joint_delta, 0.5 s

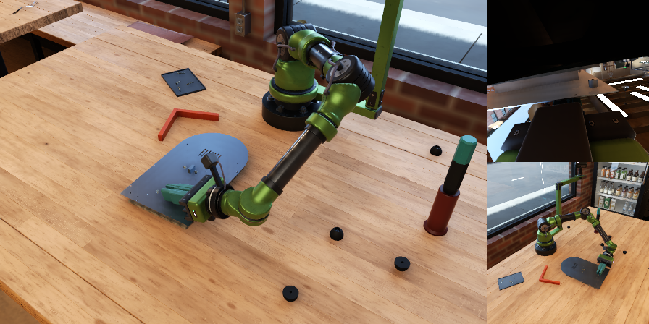R joints -54 76 -52 82 -41 76 -81, 474 -23 45, 7 -95 -29, 100 8 0, 6. Camera 968 527 720, -63 -45 -63, -58 81 0

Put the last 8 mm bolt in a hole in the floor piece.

R501504501499500500503514
